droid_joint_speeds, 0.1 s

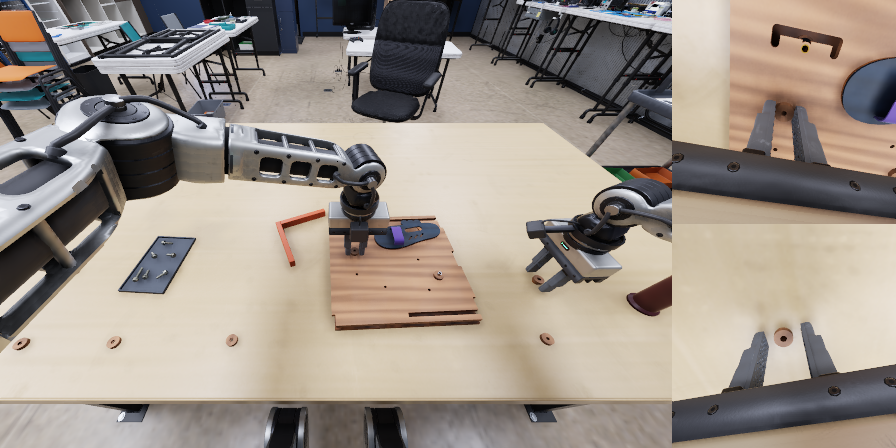R joints 69 80 -88 101 -97 73 -70, 380 -428 779, 0 0 -100, 100 4 0, 36. L joints 89 2 -108 77 -86 72 -106, 442 -42 795, 0 0 -100, 0 -100 0, 19. Torso joints 347. Base. Head 0 47. Camera 120 0 1220, 68 0 -73, 0 -100 0

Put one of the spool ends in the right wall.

[0.00, 0.00, 0.00, 0.00, 0.00, 0.00, 0.00, 0.67, 0.00, 0.00, 0.00, 0.00, 0.00, 0.00, 0.00, 0.88, 0.000, 0.000, 0.000, 0.00, 0.00, 0.00]
